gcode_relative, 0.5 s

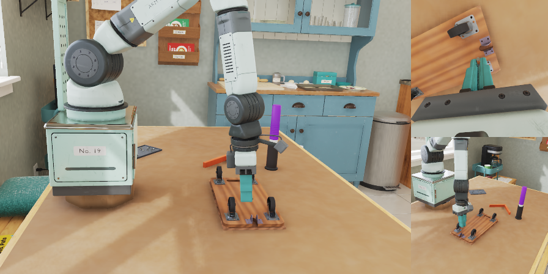R 380 -191 73, 9 -3 -100, -23 -97 1, 6. Camera 144 -1026 453, 14 95 -26, 99 -14 4

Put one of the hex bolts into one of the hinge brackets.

G91 G1 X-7.0 Y-17.0 Z-13.5 A0.3 B1.1 C2.9 S0.0
